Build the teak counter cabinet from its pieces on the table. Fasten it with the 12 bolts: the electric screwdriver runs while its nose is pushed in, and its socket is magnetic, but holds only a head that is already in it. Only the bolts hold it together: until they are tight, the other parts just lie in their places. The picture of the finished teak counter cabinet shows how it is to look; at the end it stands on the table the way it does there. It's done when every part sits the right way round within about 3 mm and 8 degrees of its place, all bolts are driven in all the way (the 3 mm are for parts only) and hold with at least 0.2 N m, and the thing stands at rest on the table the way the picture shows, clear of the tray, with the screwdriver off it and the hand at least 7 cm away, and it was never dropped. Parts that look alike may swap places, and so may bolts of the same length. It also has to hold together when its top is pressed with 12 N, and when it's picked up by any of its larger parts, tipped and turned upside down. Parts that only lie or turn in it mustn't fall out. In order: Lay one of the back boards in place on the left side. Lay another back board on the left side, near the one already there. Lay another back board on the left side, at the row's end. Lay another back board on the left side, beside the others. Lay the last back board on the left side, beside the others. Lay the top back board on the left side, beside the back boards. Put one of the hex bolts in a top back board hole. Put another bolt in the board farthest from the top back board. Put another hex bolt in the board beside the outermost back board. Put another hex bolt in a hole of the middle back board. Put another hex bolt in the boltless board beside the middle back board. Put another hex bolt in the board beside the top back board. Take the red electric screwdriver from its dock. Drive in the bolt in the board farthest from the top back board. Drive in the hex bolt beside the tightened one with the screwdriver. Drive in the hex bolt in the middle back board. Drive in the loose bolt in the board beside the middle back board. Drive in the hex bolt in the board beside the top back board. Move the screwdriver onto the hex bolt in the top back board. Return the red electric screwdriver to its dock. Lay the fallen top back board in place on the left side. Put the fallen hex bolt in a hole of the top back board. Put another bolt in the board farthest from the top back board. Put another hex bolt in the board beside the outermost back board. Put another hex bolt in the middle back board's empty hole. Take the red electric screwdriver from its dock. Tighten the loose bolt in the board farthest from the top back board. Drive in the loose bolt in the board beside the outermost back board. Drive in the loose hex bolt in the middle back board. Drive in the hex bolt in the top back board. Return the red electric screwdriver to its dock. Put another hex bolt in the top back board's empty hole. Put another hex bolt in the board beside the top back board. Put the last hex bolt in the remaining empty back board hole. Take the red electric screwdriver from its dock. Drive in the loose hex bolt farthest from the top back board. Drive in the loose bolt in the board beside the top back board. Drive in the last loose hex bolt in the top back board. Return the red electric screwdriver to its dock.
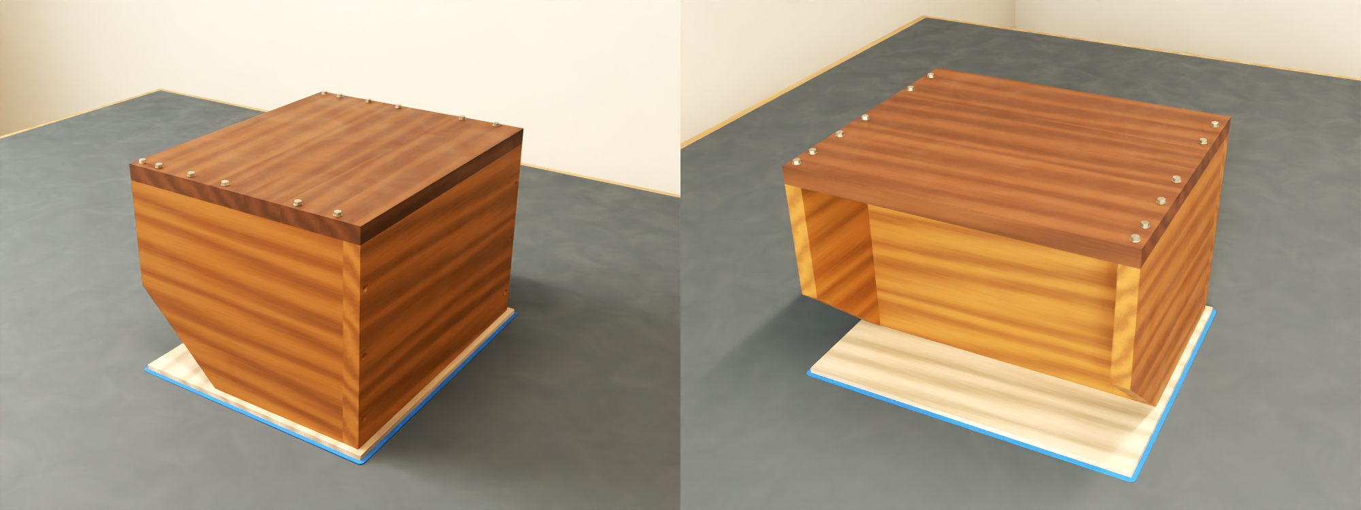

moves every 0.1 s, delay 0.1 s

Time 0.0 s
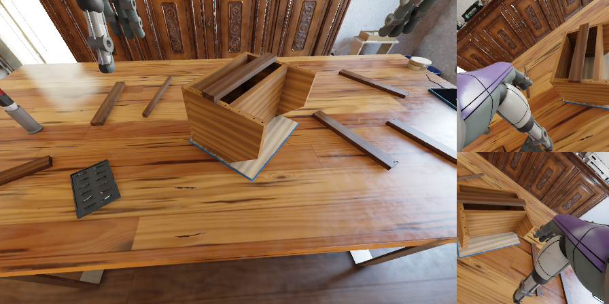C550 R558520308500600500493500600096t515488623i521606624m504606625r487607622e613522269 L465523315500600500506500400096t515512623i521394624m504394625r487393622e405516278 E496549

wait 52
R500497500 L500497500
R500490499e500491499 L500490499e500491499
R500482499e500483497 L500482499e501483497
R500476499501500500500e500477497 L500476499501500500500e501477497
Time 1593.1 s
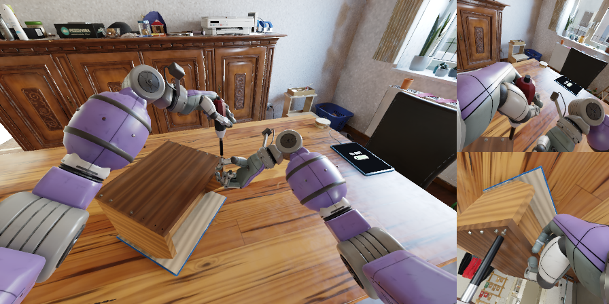C537 R490591345402486486487599492001t518535607i518559608m506543574r490540566e568592286 L501559360572567484475505403000t515459623i525453624m505456621r490456555e436560281 E485537

Li496508497
Li496511495
Lt496474487i496512494m499513490
Li496514493
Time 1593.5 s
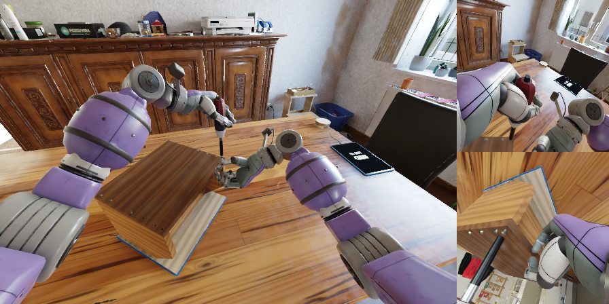C537 R490591345402486486487599492001t518535607i518559608m506543574r490540566e568592286 L501559360572567484475505403000t515459623i523451625m505456622r490456555e436560281 E485537

Li498518491
Li497516492
Lt497473487i497507497m499514490
hold
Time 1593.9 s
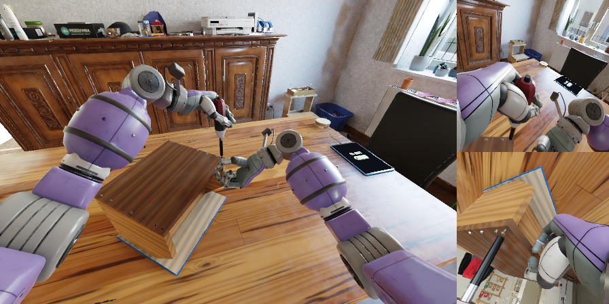C537 R490591345402486486487599492001t518535607i518559608m506543574r490540566e568592286 L501559360572567484475505403000t515459623i524453624m505456621r490456555e436560281 E485537

Li497506498
Li496508496
Lm498514489
Lt497474487i496511494
Li497512494
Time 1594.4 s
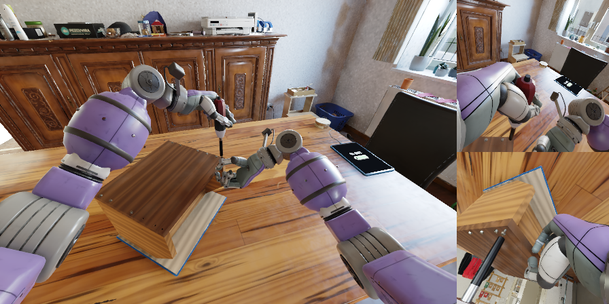C537 R490591345402486486487599492001t518535607i518559608m506543574r490540566e568592286 L501559360572567484475505403000t515459623i523451624m506456621r490456555e436560281 E485537

hold
Li497509497
Li497502499m498515488
hold
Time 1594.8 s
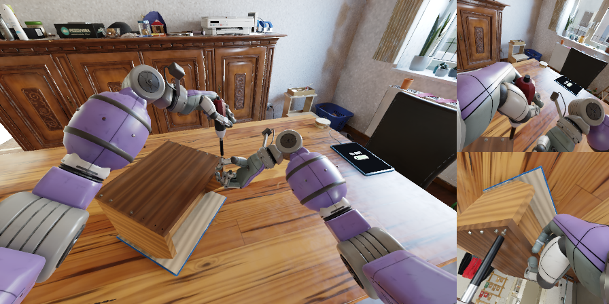C537 R490591345402486486487599492001t518535607i518559608m506543574r490540566e568592286 L501559360572567484475505403000t516458623i526452624m506456621r490456555e436560281 E485537

Li496508496
Lt497475488i496510496
hold
hold
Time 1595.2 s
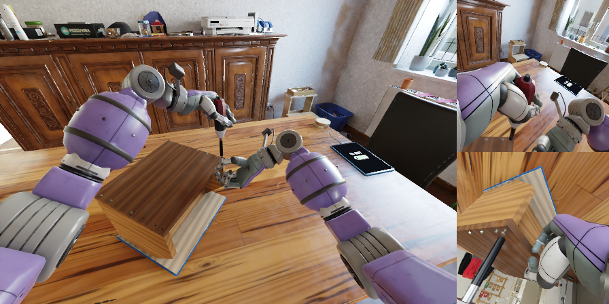C537 R490591345402486486487599492001t518535607i518559608m506543574r490540566e568592286 L501559360572567484475505403000t516458623i524452624m506456621r490456555e436560281 E485537

hold
hold
hold
hold
hold
Lm498516487
hold
hold
hold
hold
hold
hold
hold
Lm498516486
hold
hold
Lt498475488
hold
Lm498517486
hold
hold
hold
hold
hold
hold
Lm498517485
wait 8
Lm498518484
hold
L500500500
L500501500
L500502501
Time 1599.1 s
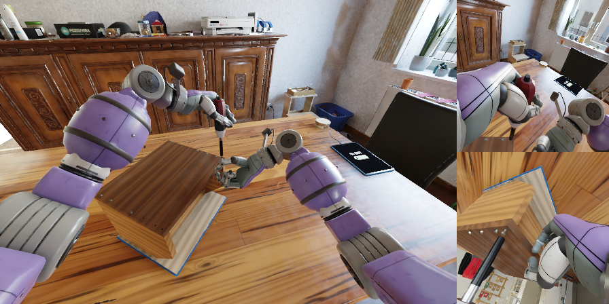C537 R490591345402486486487599492001t518535607i518559608m506543574r490540566e568592286 L501559360572567484475505403000t516458623i524452625m505457621r490456555e436560281 E485537

Lt499475488
L500500500
L500500500
hold
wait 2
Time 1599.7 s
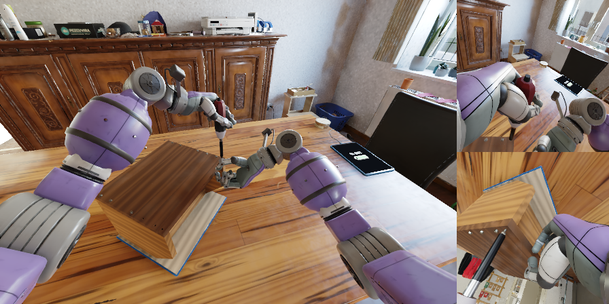C537 R490591345402486486487599492001t518535607i518559608m506543574r490540566e568592286 L501560360572567484475505403000t516458623i524452625m505457621r490456555e436560281 E485537

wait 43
L500500500
L500501500
L500502500
L500502499
L500503500
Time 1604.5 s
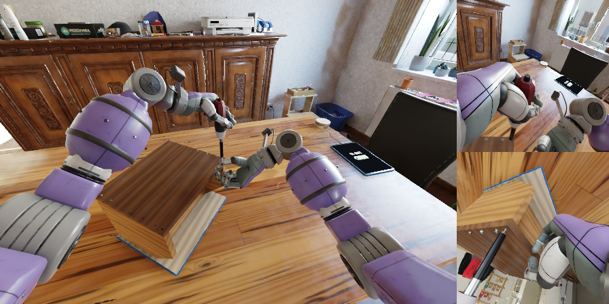C537 R490591345402486486487599492001t518535607i518559608m506543574r490540566e568592286 L501560360573567485475505403000t516458623i524452625m505457621r490456555e436561281 E485537

hold
L500503500
L500504500
hold
hold
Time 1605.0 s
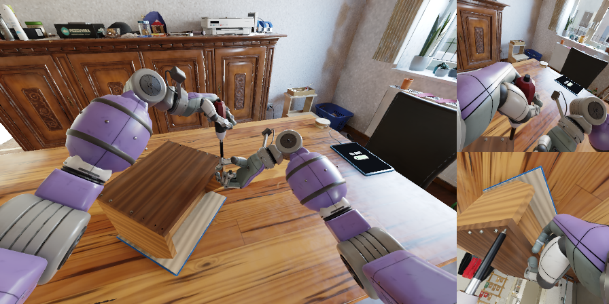C537 R490591345402486486487599492001t518535607i518559608m506543574r490540566e568592286 L501561360572567485475505403000t516458623i524452625m505457621r490456555e436561281 E485537

L500504500
hold
L499504500
hold
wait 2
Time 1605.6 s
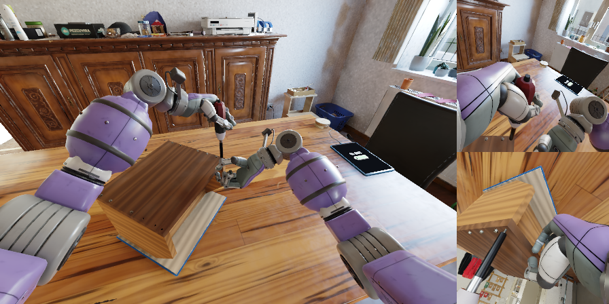C537 R490591345402486486487599492001t518535607i518559608m506543574r490540566e568592286 L501561360572567485475505403000t516458623i524452625m505457621r490456555e436561281 E485537

hold
Li496510495
hold
hold
L500503500
hold
L500504501
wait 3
L500504500
hold
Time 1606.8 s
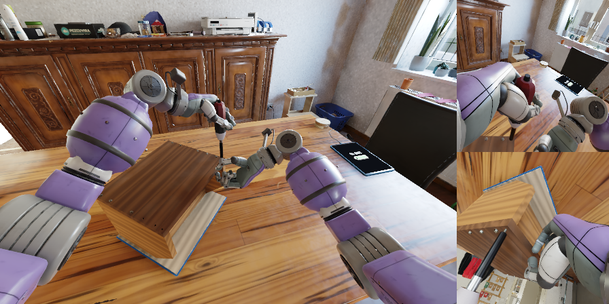C537 R490591345402486486487599492001t518535607i518559608m506543574r490540566e568592286 L501561360572567485475505403000t516458623i524452624m505457621r490456555e436561281 E485537

hold
hold
hold
L500504500
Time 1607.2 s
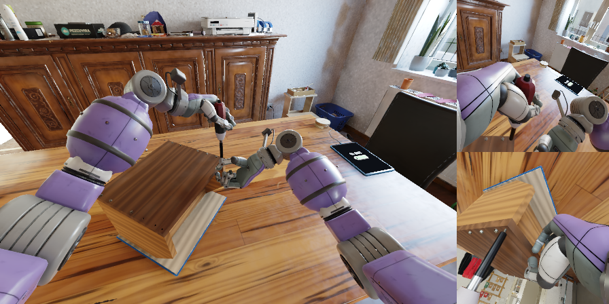C537 R490591345402486486487599492001t518535607i518559608m506543574r490540566e568592286 L501561360572567485475505403000t516458623i524452624m505457621r490456555e436561281 E485537

hold
Li497509496
hold
hold
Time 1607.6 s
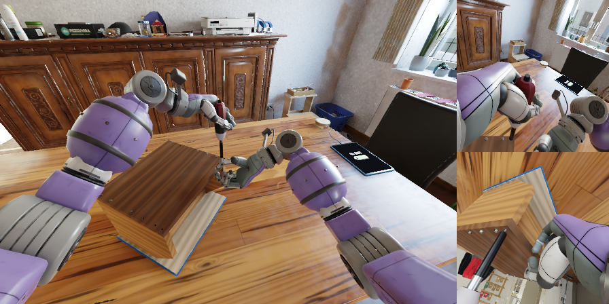C537 R490591345402486486487599492001t518535607i518559608m506543574r490540566e568592286 L501561360572567485475505403000t516458623i524452624m505457621r490456555e436561281 E485537

L500504500
hold
Li496508496
hold
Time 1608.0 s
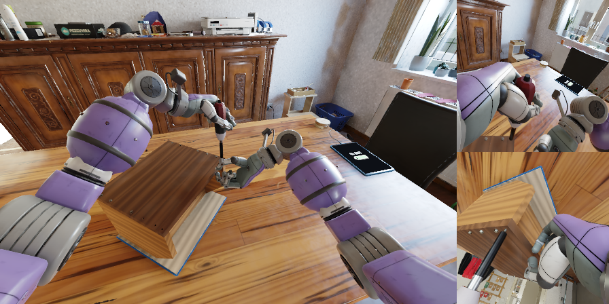C537 R490591345402486486487599492001t518535607i518559608m506543574r490540566e568592286 L501561360572567485475505403000t516458623i524452624m505457621r490456555e436561281 E485537

Li497509496
Li497512495
hold
L500504500i497510495
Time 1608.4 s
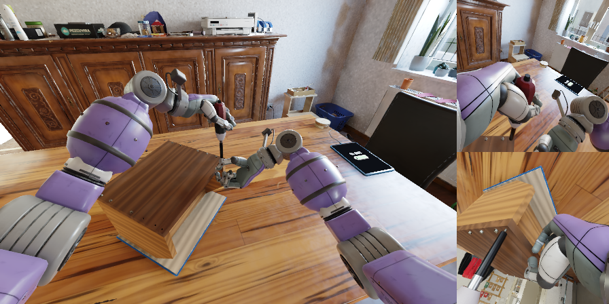C537 R490591345402486486487599492001t518535607i518559608m506543574r490540566e568592286 L501561360572567485475505403000t516458623i524451624m505457621r490456555e436561280 E485537

Li497512494
Li497511495
L500505500i497507497
Li497506498
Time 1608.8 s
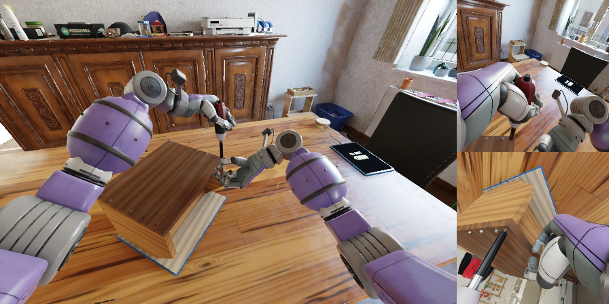C537 R490591345402486486487599492001t518535607i518559608m506543574r490540566e568592286 L501561360572567485475505403000t516459623i525453624m505457621r490456555e436561280 E485537

Li497508497
Li496509496
hold
hold
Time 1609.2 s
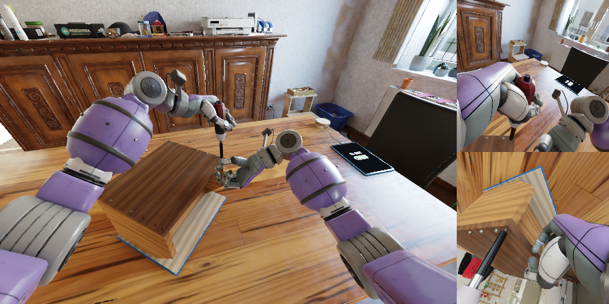C537 R490591345402486486487599492001t518535607i518559608m506543574r490540566e568592286 L501562360572568485475505403000t516458623i525451625m505457621r490456555e436562280 E485537

Li497511495
L499505500
hold
Li496508496
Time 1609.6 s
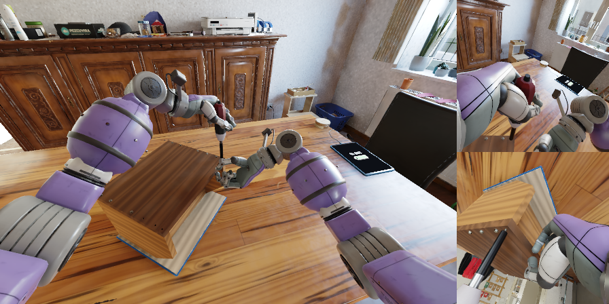C537 R490591345402486486487599492001t518535607i518559608m506543574r490540566e568592286 L501562360572568485475505403000t516458623i525452624m505457621r490456555e436562280 E485537

Li496507497
hold
L500505500i497510495
Li497512494
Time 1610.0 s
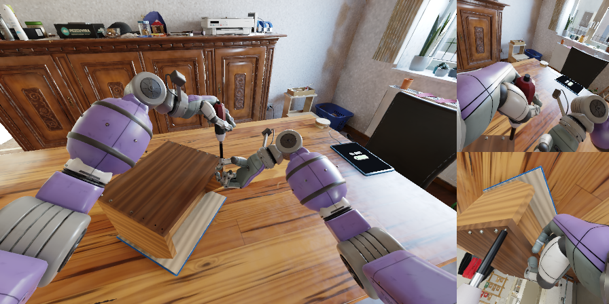C537 R490591345402486486487599492001t518535607i518559608m506543574r490540566e568592286 L501562360572567485475505403000t516458623i523451625m505457621r490456555e436562280 E485537

Li497511495
Li497507497
Li496504499
Li496506497
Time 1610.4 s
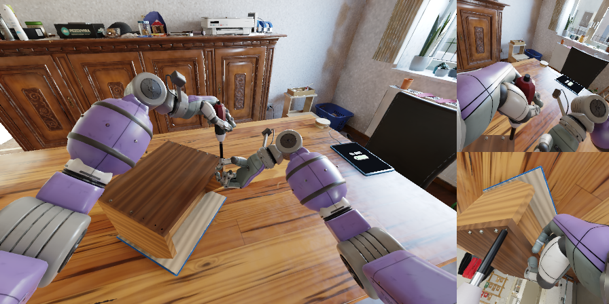C537 R490591345402486486487599492001t518535607i518559608m506543574r490540566e568592286 L501562360572567485475505403000t516458623i525452624m505457621r490456555e436562280 E485537

Li496509496
L500505500i496512494
Li497511495
hold
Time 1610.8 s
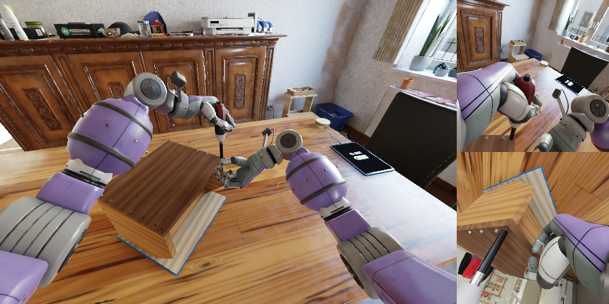C537 R490591345402486486487599492001t518535607i518559608m506543574r490540566e568592286 L501562360572567485475506403000t516458623i523451625m505457621r490456555e436562280 E485537

hold
L500505500i497508496
Li496507497
hold
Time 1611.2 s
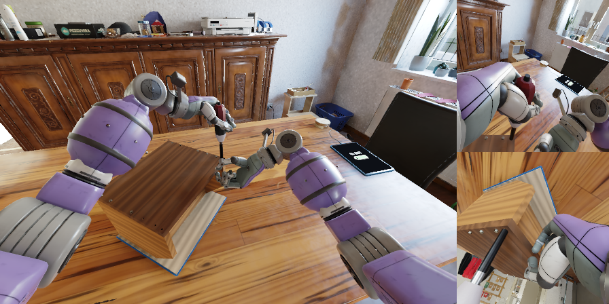C537 R490591345402486486487599492001t518535607i518559608m506543574r490540566e568592286 L501563360572567485475506403000t516458623i525452624m505457621r490456555e436562280 E485537

hold
L500505500i497511495
Li497512494
Lt498475488i497511495
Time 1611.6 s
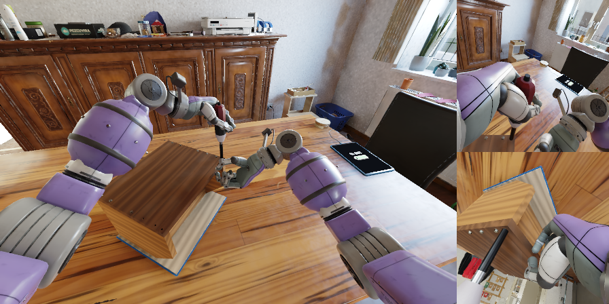C537 R490591345402486486487599492001t518535607i518559608m506543574r490540566e568592286 L501563360572567485475506403000t516458623i523451625m505457621r490456555e436562280 E485537

L500505500i497509496
Li497508497
hold
hold
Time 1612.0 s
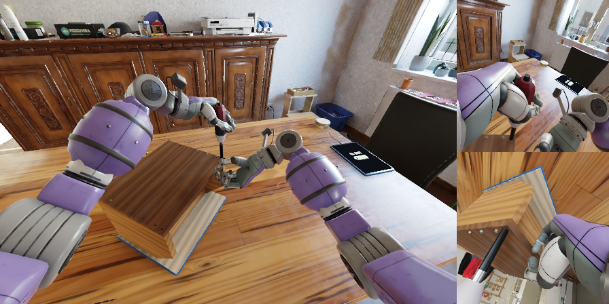C537 R490591345402486486487599492001t518535607i518559608m506543574r490540566e568592286 L501563360572568485475506403000t516458623i524451625m505457621r490456555e436562280 E485537

L500505500i496510495
Li496511495
hold
Li497511495
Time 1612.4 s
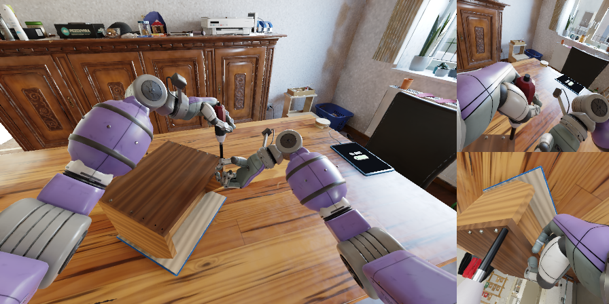C537 R490591345402486486487599492001t518535607i518559608m506543574r490540566e568592286 L501563360572568485475506403000t516458623i523451625m505457621r490456555e436563280 E485537

hold
Li497512494
Li497513494
hold
Li498515493
Lt498474488i500520490
L500504500i499518491
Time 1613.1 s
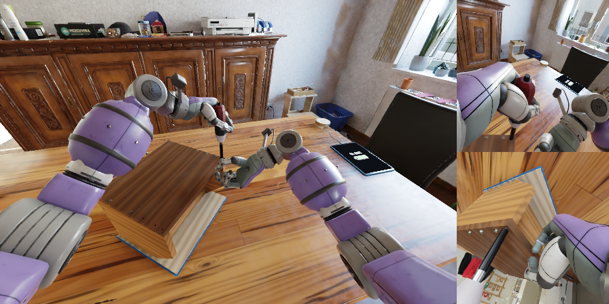C537 R490591345402486486487599492001t518535607i518559608m506543574r490540566e568592286 L501563360572567485475506403000t516459623i519450625m505457620r490456555e436563280 E485537

L500503500i498509496
L500500500
L500496500i498508496
L500492500i497506497
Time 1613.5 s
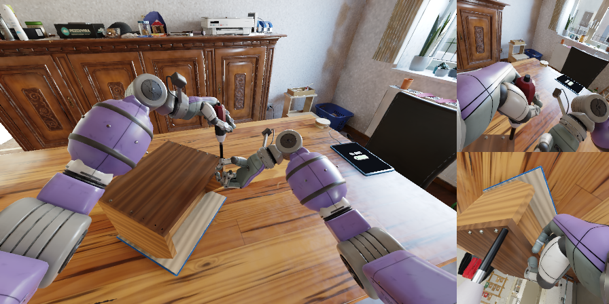C537 R490591345402486486487599492001t518535607i518559608m506543574r490540566e568592286 L501563360572567485475505403000t516459623i524452624m505457620r490456555e436562280 E485537

L500487501
L500485500
L500491499i497509496
L499495500
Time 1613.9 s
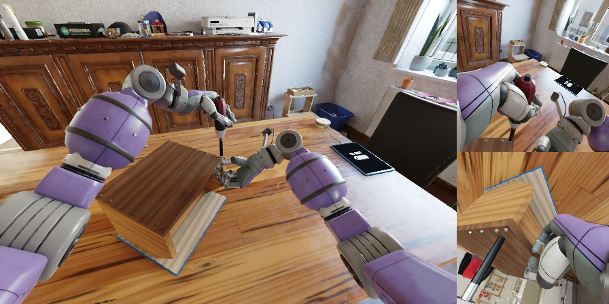C537 R490591345402486486487599492001t518535607i518559608m506543574r490540566e568592286 L501559360572567484475505403000t516458623i524451624m505457620r490456555e436560281 E485537

hold
hold
Li497508497
hold
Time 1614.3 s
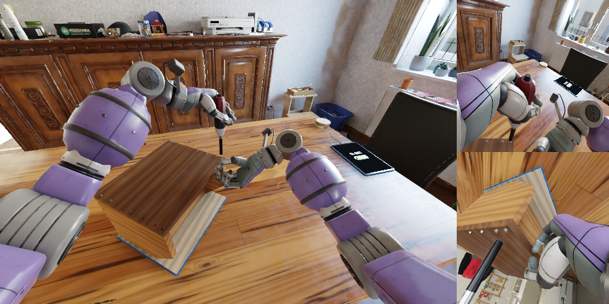C537 R490591345402486486487599492001t518535607i518559608m506543574r490540566e568592286 L501557360572567484475505403000t516458623i524451624m505457620r490456555e436559281 E485537

hold
Li497510496
hold
Li497509496
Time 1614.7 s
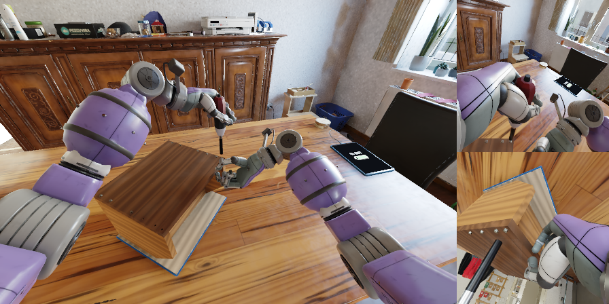C537 R490591345402486486487599492001t518535607i518559608m506543574r490540566e568592286 L501557360572567484475505403000t516459623i525451625m505457620r490456555e436559281 E485537

Li496508496
hold
hold
Li497510496
